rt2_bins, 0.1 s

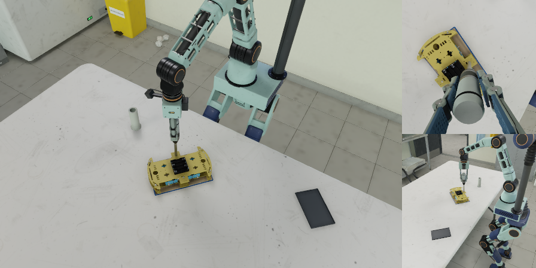R 505 -41 958, 0 0 -100, -87 -50 0, 34. Base. Camera 1087 396 1830, -55 -31 -77, -52 85 3

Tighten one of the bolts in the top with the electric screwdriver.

0 128 128 128 128 128 128 218 128 128 128
